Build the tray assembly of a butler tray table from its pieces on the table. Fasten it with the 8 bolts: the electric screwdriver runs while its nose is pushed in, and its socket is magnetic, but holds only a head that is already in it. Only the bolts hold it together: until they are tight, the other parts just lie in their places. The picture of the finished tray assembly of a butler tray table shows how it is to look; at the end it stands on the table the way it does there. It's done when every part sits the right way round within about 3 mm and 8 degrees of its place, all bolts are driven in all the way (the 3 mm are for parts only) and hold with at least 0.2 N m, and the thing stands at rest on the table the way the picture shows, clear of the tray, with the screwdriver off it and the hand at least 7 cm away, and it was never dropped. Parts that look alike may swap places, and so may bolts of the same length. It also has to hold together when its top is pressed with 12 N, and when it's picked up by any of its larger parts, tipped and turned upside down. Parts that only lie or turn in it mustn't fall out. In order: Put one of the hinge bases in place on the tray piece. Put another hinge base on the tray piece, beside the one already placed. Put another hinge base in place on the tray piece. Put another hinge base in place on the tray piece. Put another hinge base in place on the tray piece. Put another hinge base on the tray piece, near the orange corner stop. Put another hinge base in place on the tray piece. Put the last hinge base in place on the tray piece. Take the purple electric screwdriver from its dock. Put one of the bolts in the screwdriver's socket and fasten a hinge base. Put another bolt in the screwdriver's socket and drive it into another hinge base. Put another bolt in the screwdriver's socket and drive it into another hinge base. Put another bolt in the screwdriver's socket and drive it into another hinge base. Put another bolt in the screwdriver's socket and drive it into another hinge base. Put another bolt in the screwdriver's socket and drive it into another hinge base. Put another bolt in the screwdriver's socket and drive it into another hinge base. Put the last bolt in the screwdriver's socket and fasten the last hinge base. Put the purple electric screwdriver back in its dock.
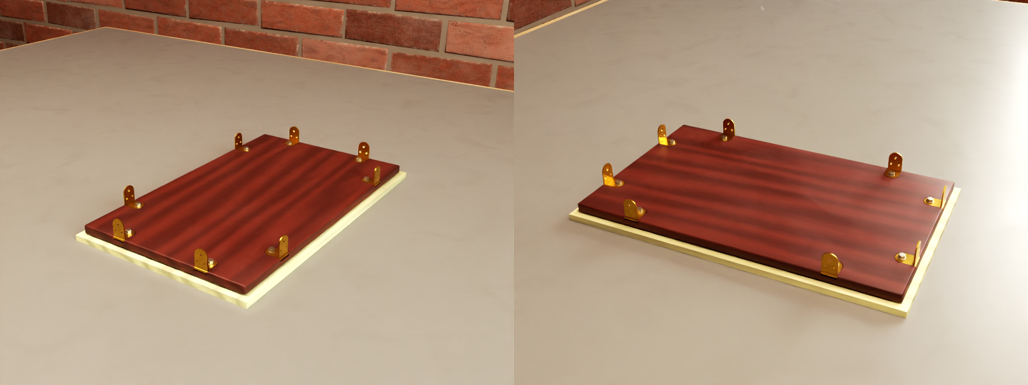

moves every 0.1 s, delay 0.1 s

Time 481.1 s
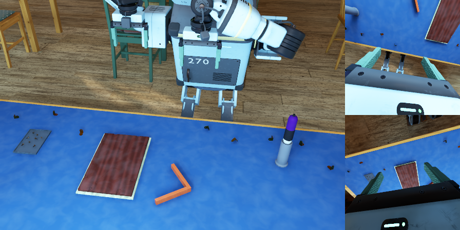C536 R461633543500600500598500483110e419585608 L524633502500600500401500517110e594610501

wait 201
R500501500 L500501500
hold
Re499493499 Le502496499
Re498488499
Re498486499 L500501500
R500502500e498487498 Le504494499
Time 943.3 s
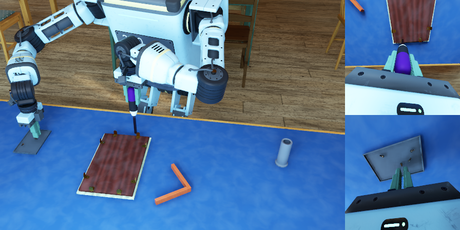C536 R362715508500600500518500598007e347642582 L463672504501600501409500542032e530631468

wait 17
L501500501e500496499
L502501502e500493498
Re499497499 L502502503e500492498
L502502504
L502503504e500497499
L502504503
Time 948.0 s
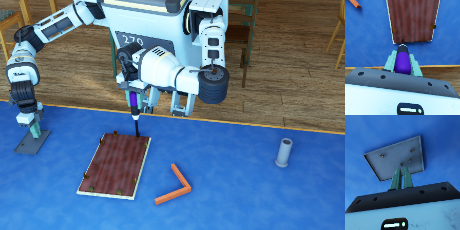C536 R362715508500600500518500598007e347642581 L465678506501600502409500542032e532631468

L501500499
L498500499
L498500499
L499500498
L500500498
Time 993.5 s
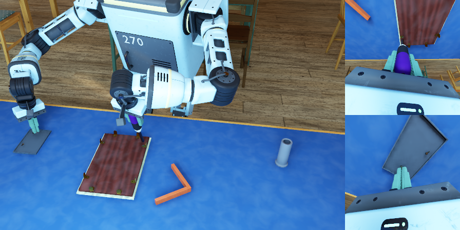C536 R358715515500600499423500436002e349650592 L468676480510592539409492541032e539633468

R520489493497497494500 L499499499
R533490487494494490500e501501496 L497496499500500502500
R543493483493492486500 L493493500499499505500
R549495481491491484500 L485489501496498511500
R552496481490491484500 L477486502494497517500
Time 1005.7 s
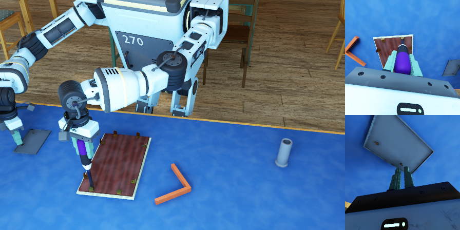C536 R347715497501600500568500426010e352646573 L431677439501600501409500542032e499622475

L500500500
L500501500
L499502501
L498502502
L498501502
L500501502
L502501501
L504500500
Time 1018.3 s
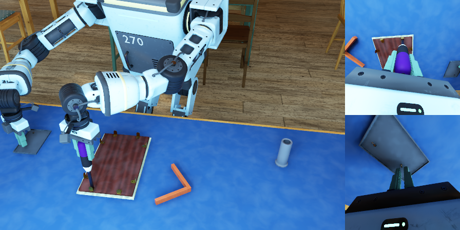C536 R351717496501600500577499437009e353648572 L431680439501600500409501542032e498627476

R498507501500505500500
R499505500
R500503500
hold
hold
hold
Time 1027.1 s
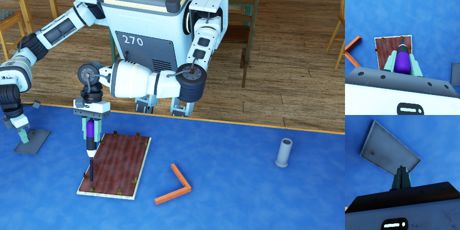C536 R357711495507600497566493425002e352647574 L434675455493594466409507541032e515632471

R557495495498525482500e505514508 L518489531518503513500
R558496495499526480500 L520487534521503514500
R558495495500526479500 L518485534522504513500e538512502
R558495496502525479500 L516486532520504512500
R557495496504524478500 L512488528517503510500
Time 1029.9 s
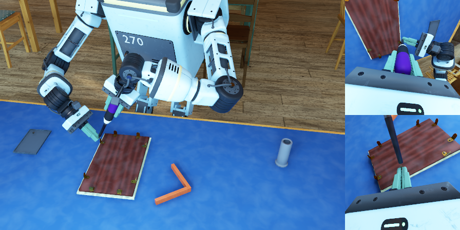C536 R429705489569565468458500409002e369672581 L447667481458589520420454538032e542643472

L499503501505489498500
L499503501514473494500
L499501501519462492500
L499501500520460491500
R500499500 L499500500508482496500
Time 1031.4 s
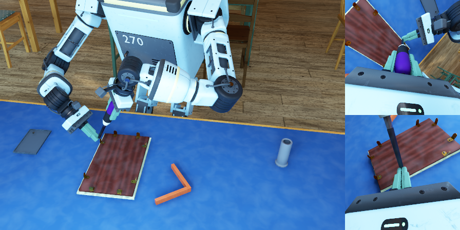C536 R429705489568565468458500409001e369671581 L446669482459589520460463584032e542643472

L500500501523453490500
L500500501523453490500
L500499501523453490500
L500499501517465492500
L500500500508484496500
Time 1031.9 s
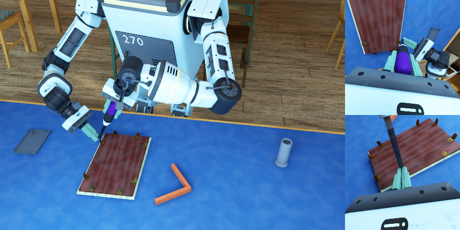C536 R429705490569565468458500409001e369672581 L446669482458588521411456508032e542646473

L500500500
hold
hold
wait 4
R500500499500500500515
R500500499500500500507
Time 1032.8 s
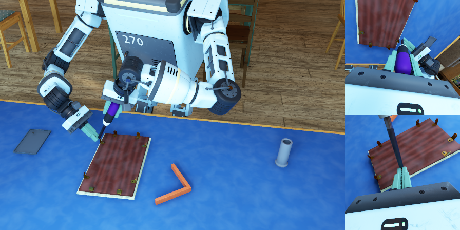C536 R429705490569565468458500409002e369672581 L445669482458588521409459492032e541646474

R500500500
hold
R499500501 L500498500
R496499502 L502496498
R491498504499499501500 L505495493498502499500
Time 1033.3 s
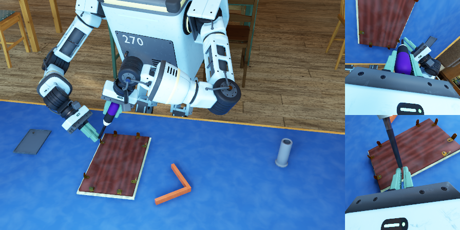C536 R428705489569565468458500409007e369672581 L446669482458588521409459492032e541646474

R481497507497495505500 L510494483495505496500
R472497511494490510503 L514495473493509493500
R463500513490483516500 L518498462490513490500
R458504515487477520500 L521502454488515487500
R454506516486473522500 L522502449488517485500
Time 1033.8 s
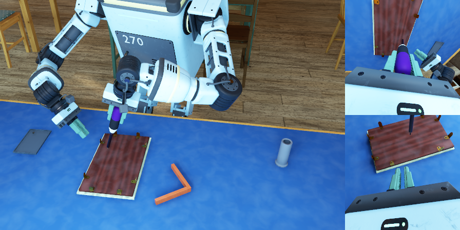C536 R414704495561574472478482404010e363667584 L453668468473595515405471512032e541640471

R452507516487471523500 L522503450489517485500
R452508515489469524500 L519503457491515487500
R454508516490467523500 L516505465493512489500e492484496
R454507516492466522500 L510505478495508493500
R453506516494465521500 L505504490497504496500
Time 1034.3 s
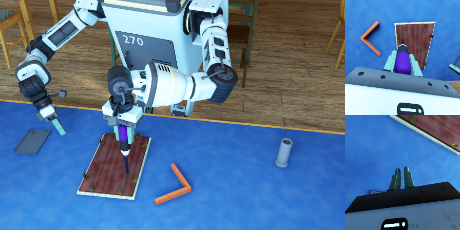C536 R389708503539591483543466417010e353656588 L463670445499600503408498540032e536630468

R452506516496464520500 L502503497
R452506516498464519500
R452505515501464518500e490483501
R456504514502466516500
R464506511502472513500 L500499500500501500500
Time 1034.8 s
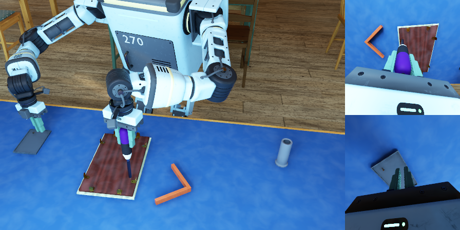C536 R363711512512599496593488466010e348647590 L464671444501600501409501542032e535629467

R473508509502479509500
R486508505502489505500 L500499501500500500500
R495506502501496502500
R499503500500499501500
hold
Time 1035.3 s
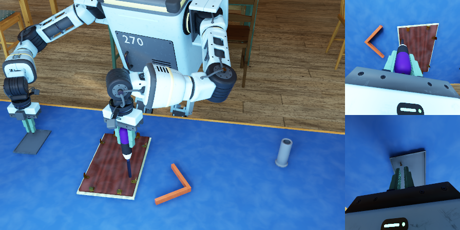C536 R353715515501600500600500491010e347645590 L464671444501600501409501542032e535629467

hold
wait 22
L501501501
L501502502
L502502503
L502502503
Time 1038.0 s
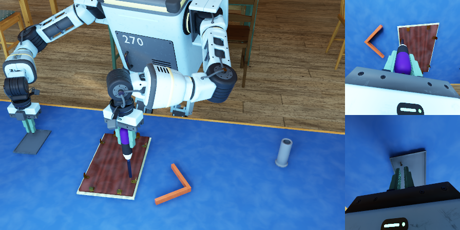C536 R353715515500600500600500491010e347645591 L464672445501600501409501542032e536630467

L502503503
L502504503
L502504502
L502504502
L501504501
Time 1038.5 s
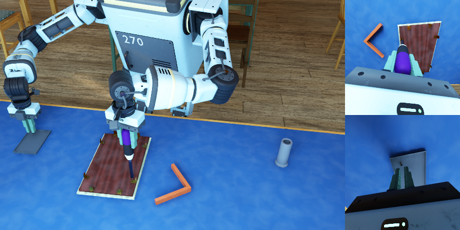C536 R353715515500600500600500491010e347645591 L465674446501600501409501542032e537631468

L501505500
L501505500
L501505501
L500504501
L500504500
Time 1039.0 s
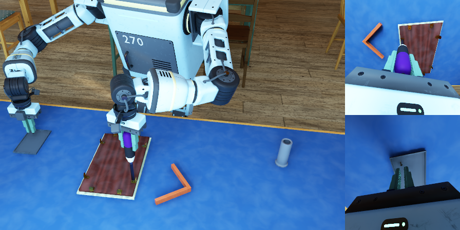C536 R353715515500600500600500491010e347645591 L466677446501600501409501542032e538632468

L500499500
hold
hold
hold
hold
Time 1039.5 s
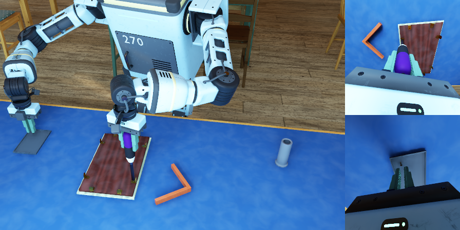C536 R353715515500600500600500491010e347645590 L466677446501600501409501542032e538633468

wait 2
L500500500
L500501500
L499502499
L497501498
L497501498
L498501500
L499500502
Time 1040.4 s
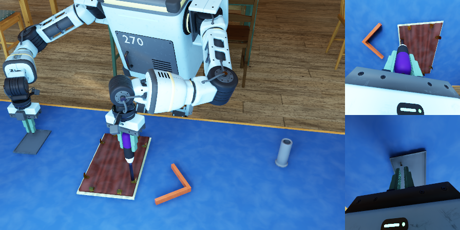C536 R353715515500600500600500491010e347645591 L465677446502600501409501542032e537633468

L500500503
L500500502
L499500499
L499500498
L499501499
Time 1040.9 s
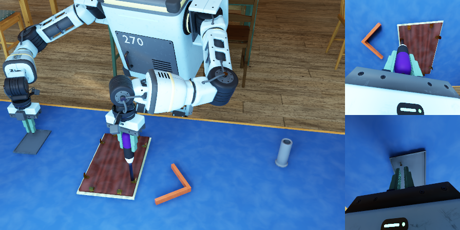C536 R353715515500600500600500491010e347645590 L465678446501600501409501542032e537633468

L499501500
L500502500
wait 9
L500502500
L500503500
L500505500
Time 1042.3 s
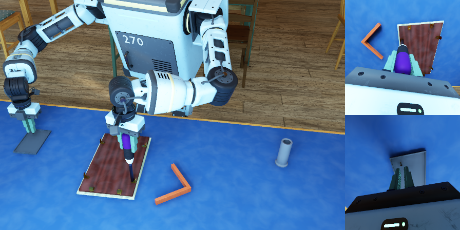C536 R353715515500600500600500491010e347645591 L465679446502600501409501542032e537633468

L500506500
hold
L500505500
hold
L500505500
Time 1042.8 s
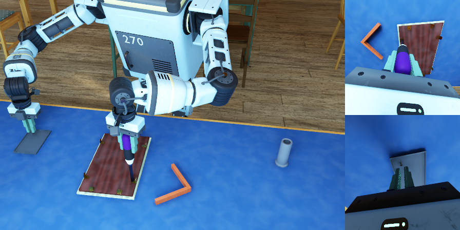C536 R353715515500600500600500491010e347645591 L465679446502600501409501542032e537634468

hold
hold
hold
Le498514504
hold
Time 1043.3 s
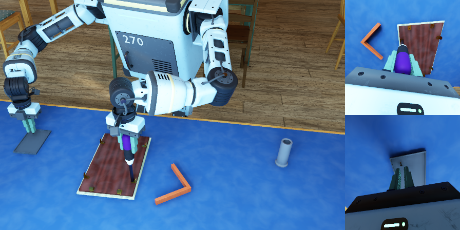C536 R353715515500600500600500491010e347645591 L465680446502600501409501542032e537634469

L500505500
hold
hold
hold
L500505500
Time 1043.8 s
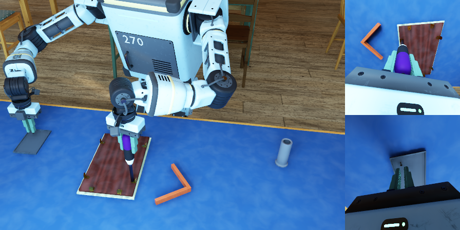C536 R353715515500600500600500491010e347645591 L465680446501600501409501542032e536637469

hold
hold
hold
hold
hold
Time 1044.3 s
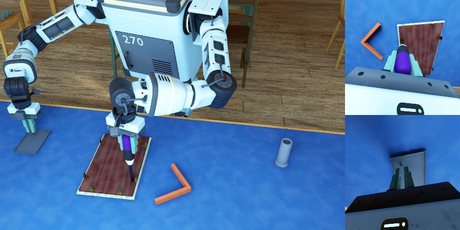C536 R353715515500600500600500491010e347645591 L465680446501600501409501542032e536637469

L500505500
hold
hold
hold
hold
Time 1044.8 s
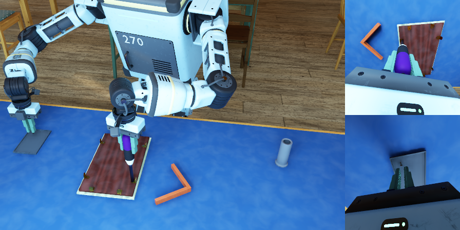C536 R353715515500600500600500491010e347645591 L465680446501600501409501542032e536637469

hold
hold
L500505500
hold
hold
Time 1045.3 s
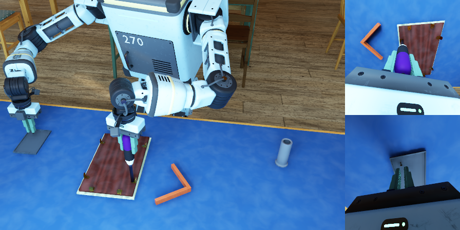C536 R353715515500600500600500491010e347645591 L465680446501600501409501542032e536637469

hold
hold
R500501500
R500503501
R500506502
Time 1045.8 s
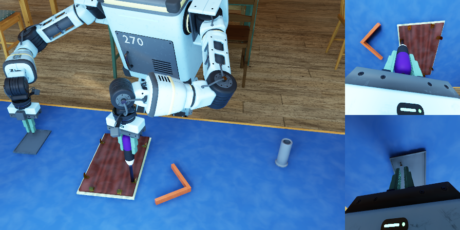C536 R353715515500600500600500491010e347645591 L465680446501600501409501542032e536637469

R500510503
R500511503
R500508501
R500504500500500500490
R500502500
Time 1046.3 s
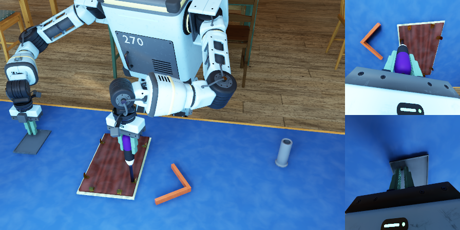C536 R353719517500600500600500491010e347647591 L465680446501600501409501542032e536637469

hold
hold
hold
hold
hold
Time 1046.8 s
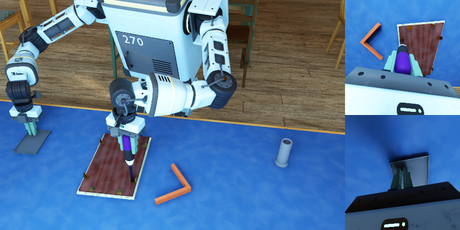C536 R353719517500600500600500491006e347647591 L465680446501600501409501542032e536637469

hold
R500500499
R500499497
R501499495
R502500494
R501501495500500500514
R501501497500500500504
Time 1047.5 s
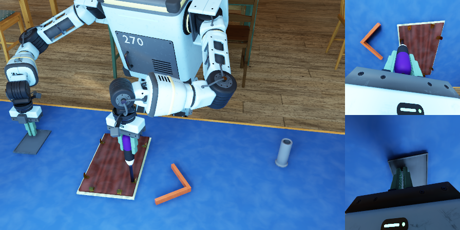C536 R354719515500600500600500491006e348647590 L465680446501600501409501542032e536637469

R500500499
R500498500
R500496500500497500500
R500494500500488500500
R500494501500478500500
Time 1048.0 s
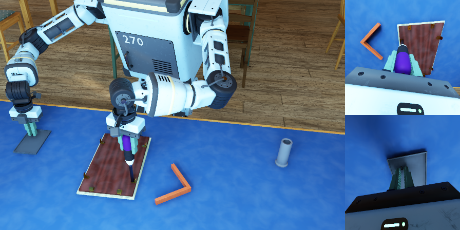C536 R354718514500600500600500493010e348647590 L465680446501600501409501542032e536637469

R500496502500466500500
R500498503500456500500
R500498502500450500500
R500499502500447500500 L500505500
R501499502500447500500e496491499
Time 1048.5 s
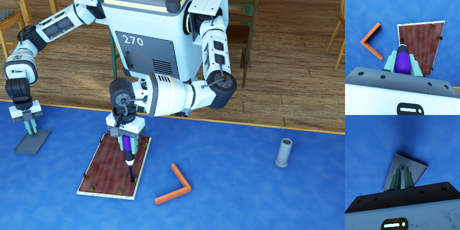C536 R354716516500600500582500557010e346644590 L465680446501600501409501542032e536637469

R501499502500448500500
R500499502500448500500
R500499502500447500500
R500499501500447500500
R500499501500447500500
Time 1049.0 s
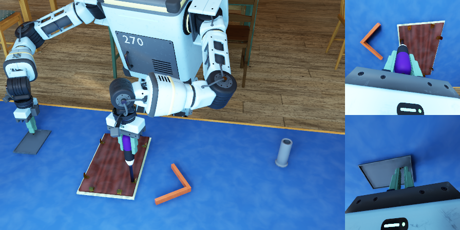C536 R355715517500600500498500600010e344641591 L465680446501600501409501542032e536637469

R500499502500447500500
R500499503500448500500e497492501
R500499503500450500500
R500499501500456500500
R500500501500468500500
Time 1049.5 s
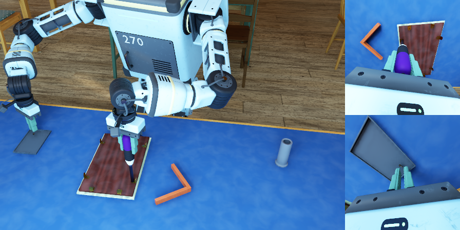C536 R355715518500600499416500555010e343637591 L465680446501600501409501542032e536637470

R500500501500479500500
R500500501500490500500
R500500500500497500500
hold
hold
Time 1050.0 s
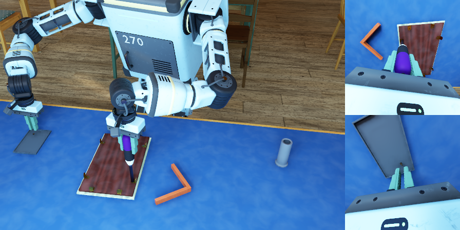C536 R355714519500600499403500523010e343637592 L465680446501600501409501542032e536637470

hold
hold
hold
hold
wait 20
R500501500500499500500
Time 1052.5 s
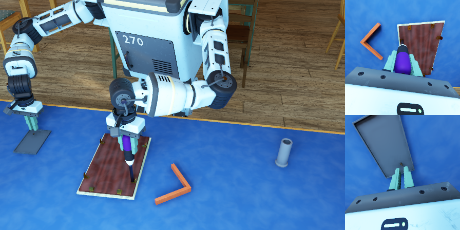C536 R355714519500600499403500523010e343637592 L465680446501600501409501542032e536637470

R500504500500495500500
R499508500500492500500
R499511499500491500500
R500511499500492500500
R500508500
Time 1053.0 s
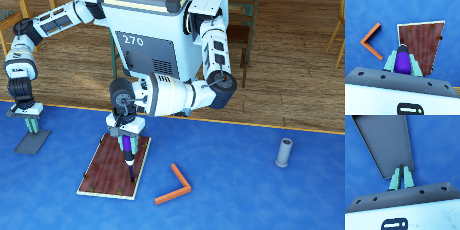C536 R355718519500600499401500511010e343638591 L465680446501600501409501542032e536637470

R500505500
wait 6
R500500499
hold
hold
R500501499
hold
hold
hold
hold
R500501499500500500490
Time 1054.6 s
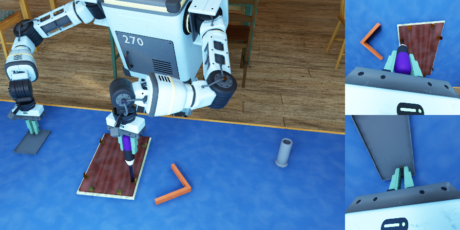C536 R355719519500600499400500509010e344639591 L465680446501600501409501542032e536637470

hold
hold
hold
hold
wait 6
R499500500 L500504506494500500500
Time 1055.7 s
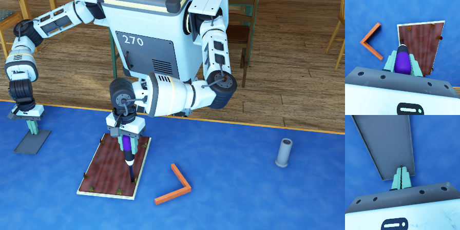C536 R355719519500600499400500509002e344639590 L465680446501600501409501542032e536637470

R500499500 L500503514488500500500
R500497500 L501504519484500501500
R500495499 L502506521482500502500
R500494499 L501507521482500502500
R500493499 L501507519484500501500
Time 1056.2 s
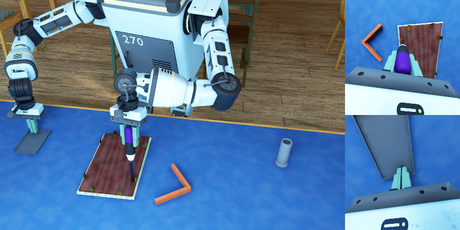C536 R355718519500600499400500509002e343638591 L465681456500597475409511541032e541639471

R500494499 L500504513489500501500
R500497499 L500500506495500501500
R500499499 L500494501498500501500
R500499500 L500489500
L500487500e500489496
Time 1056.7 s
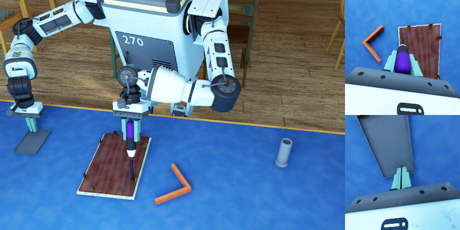C536 R355716518500600499400500509002e343637591 L465680460499592462409515539032e541642471

L500488500
L500491500e500490497
hold
hold
hold
